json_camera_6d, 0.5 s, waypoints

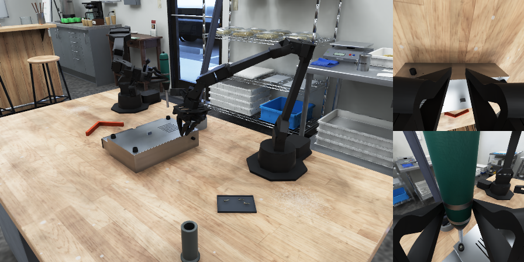R -130 -221 1278, 96 22 20, 9 41 -91, 37. L -46 5 1111, -32 85 43, -67 12 -73, 21. Camera 587, -2 -91 -41
{"right": {"position": [-0.130, -0.221, 1.278], "rotation": [0.282, -0.885, -0.370, 0.092, 0.409, -0.908], "gripper": 0.037}, "left": {"position": [-0.046, 0.005, 1.111], "rotation": [0.674, 0.518, -0.526, -0.667, 0.122, -0.735], "gripper": 0.021}}

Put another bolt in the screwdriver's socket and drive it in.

{"right": {"position": [-0.130, -0.221, 1.278], "rotation": [0.282, -0.885, -0.370, 0.092, 0.409, -0.908], "gripper": 0.027}, "left": {"position": [-0.043, 0.033, 1.077], "rotation": [0.942, 0.334, -0.035, -0.164, 0.366, -0.916], "gripper": 0.026}}
